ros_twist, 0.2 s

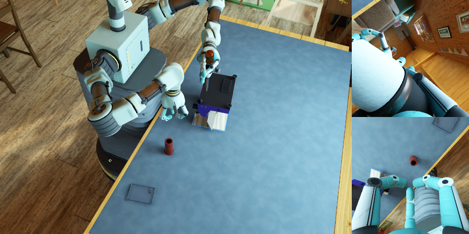R 409 -251 1061, 1 0 -100, -100 -7 -1, 14, tips 0 -15 132, 13 7 133, -13 7 132. L 493 -116 1205, 27 -96 -4, 96 27 3, 22, tips 0 -21 139, 15 -13 156, -16 -7 154. Base. Camera 718 -947 2034, -24 57 -79, 92 40 1

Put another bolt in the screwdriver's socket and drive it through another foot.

right_twist: {linear: {x: 0.000, y: 0.000, z: 0.000}, angular: {x: 0.00, y: 0.00, z: 0.00}}
right_gripper: {position: 0.014}
right_thumb: {thumb_x: 0.000, thumb_y: 0.000, thumb_z: 0.000}
right_index: {index_x: 0.000, index_y: 0.000, index_z: 0.000}
right_middle: {middle_x: 0.000, middle_y: 0.000, middle_z: 0.000}
left_twist: {linear: {x: 0.077, y: -0.010, z: -0.005}, angular: {x: 0.05, y: -0.04, z: 0.01}}
left_gripper: {position: 0.029}
left_thumb: {thumb_x: 0.005, thumb_y: -0.004, thumb_z: -0.003}
left_index: {index_x: 0.000, index_y: 0.000, index_z: 0.000}
left_middle: {middle_x: 0.005, middle_y: 0.001, middle_z: -0.001}
cmd_vel: {linear: {x: 0.000, y: 0.000}, angular: {z: 0.00}}
